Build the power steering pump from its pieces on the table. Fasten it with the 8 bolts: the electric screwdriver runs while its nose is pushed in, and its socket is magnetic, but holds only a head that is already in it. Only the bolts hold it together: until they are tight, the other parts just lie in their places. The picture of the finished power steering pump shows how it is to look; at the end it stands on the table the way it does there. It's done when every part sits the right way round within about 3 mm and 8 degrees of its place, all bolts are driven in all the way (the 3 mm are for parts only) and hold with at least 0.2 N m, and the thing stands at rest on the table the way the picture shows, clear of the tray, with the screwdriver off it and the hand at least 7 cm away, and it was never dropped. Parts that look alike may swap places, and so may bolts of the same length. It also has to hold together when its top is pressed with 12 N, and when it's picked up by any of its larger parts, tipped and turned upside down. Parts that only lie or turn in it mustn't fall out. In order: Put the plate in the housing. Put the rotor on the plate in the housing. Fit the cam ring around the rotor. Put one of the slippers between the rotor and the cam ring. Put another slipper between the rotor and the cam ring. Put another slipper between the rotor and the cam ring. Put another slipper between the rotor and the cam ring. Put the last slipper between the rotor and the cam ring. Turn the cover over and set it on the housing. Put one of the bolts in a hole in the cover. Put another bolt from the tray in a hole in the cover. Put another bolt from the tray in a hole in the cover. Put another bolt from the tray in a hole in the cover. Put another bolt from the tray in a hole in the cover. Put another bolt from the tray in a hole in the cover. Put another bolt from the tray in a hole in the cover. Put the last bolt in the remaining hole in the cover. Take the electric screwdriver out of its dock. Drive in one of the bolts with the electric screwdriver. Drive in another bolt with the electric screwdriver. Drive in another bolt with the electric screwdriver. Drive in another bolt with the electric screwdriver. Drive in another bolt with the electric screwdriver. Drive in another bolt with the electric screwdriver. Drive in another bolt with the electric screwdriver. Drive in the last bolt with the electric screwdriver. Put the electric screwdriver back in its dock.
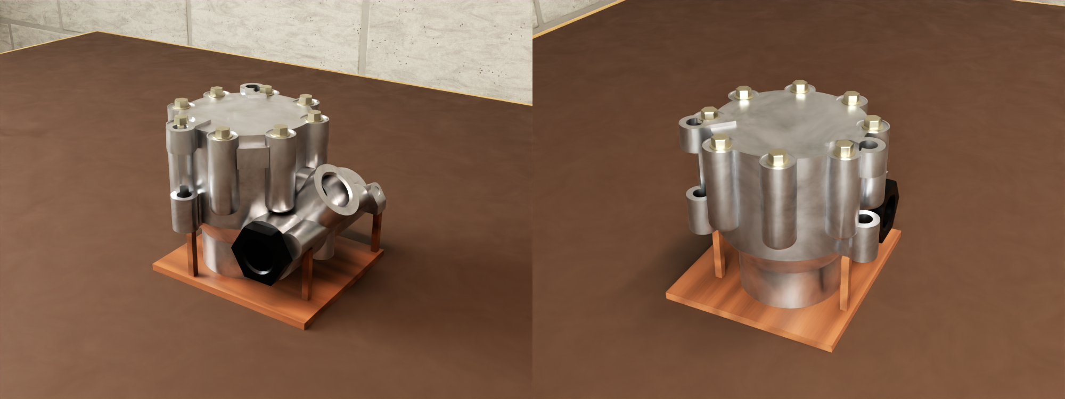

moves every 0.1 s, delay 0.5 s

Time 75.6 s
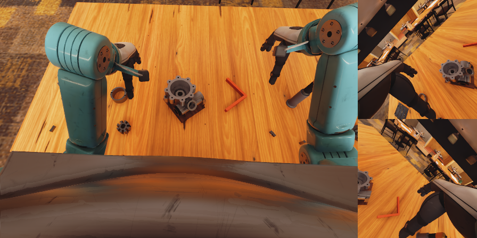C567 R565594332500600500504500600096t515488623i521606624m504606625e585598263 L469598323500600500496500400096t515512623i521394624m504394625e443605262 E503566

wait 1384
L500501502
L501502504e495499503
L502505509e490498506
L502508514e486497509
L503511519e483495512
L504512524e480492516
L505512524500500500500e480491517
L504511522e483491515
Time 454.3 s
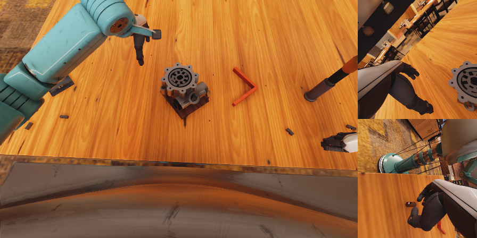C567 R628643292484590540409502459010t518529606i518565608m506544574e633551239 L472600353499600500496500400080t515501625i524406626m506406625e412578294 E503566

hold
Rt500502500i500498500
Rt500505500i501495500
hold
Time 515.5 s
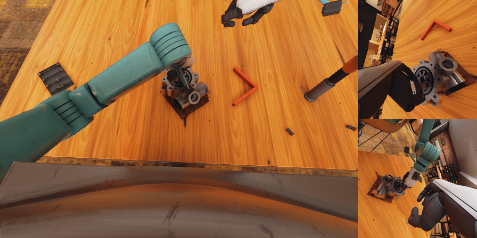C567 R538578351490593536402497481009t517530607i518564608m507544574e611539288 L497616340463593508439483423001t518465606i519445608m506455562e436588291 E503566

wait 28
L500501500500500501500
L500502500500500502500
L500503500499499503500
L500504500499499503500
L499504501
L499503501500500501500
L499502501
L499501501
hold
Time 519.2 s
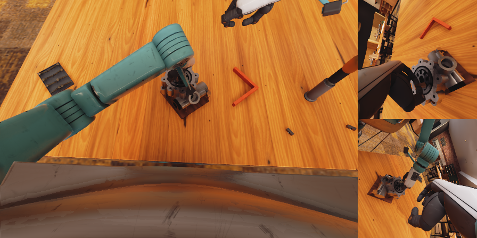C567 R538578351490593536402497481009t517530607i518564608m507544574e611539288 L497617340460591507440480423000t518465606i519445608m506455562e437588291 E503566

L499500501
L499500501501500502500
L500500501503500504500
L502499500504500506500
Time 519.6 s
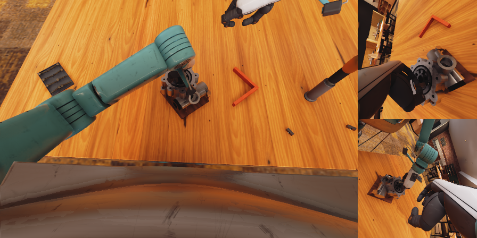C567 R538578351490593536402497481009t517530607i518564608m507544574e611539288 L496618340459591507440479423000t518465606i519445608m506455562e437587292 E503566

L503500499505500509500
L502500499507500510500
L503500498508499510500
L502500498508498510500
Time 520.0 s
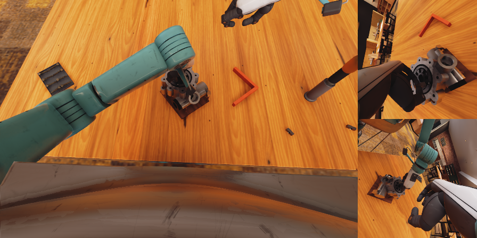C567 R538578351490593536402497481009t517530607i518564608m507544574e611539288 L496618340457590508441479422000t518465606i519445608m506455562e437587292 E503566

L502500499508497509500
L502500499508497508500
L502500498507498506500e507497502
L501500498506501505500
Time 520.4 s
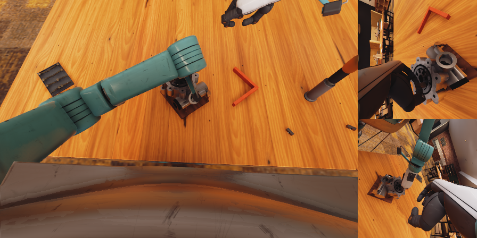C567 R538578351490593536402497481009t517530607i518564608m507544574e611539288 L496618340447583516443479420000t518465606i519445608m506455562e440586293 E503566

L500500499505502503500
L500501499504503502500
L501501499503504502500
L501501499504504502500
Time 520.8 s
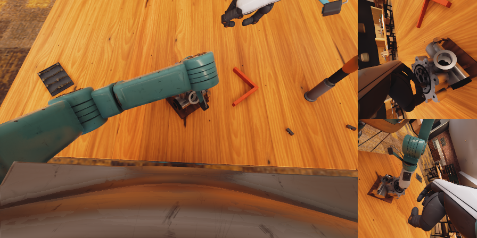C567 R538578351490593536402497481009t517530607i518564608m507544574e611539288 L497617340436574522449481416000t518465606i519445608m506455562e445586293 E503566

L500501499504504502500
L500501498504502500500
L500501498505500497500
L500501499505498495500
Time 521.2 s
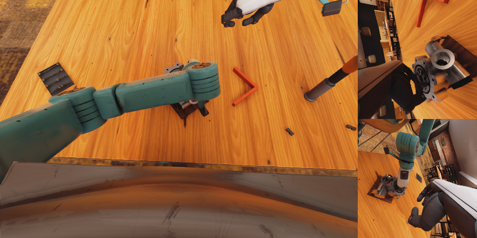C567 R538578351490593536402497481009t517530607i518564608m507544574e611539288 L497617340434569529447485416000t518465606i519445608m506455562e445585293 E503566

L499501499504497495500
L500500499503498496500
L500500500501499498500
hold
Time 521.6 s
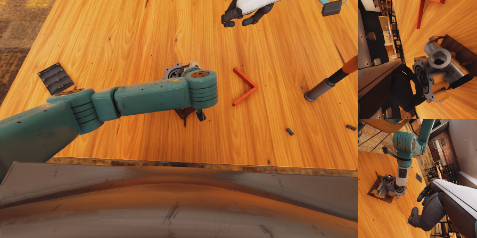C567 R538578351490593536402497481009t517530607i518564608m507544574e611539288 L497617339434566536444489418000t518465606i519445608m506455562e444586293 E503566

hold
hold
hold
hold
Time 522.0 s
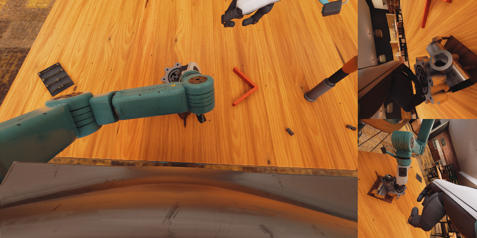C567 R538578351490593536402497481009t517530607i518564608m507544574e611539288 L497618339438568538446497416000t518465606i519445608m506455562e442587292 E503566

hold
hold
hold
hold
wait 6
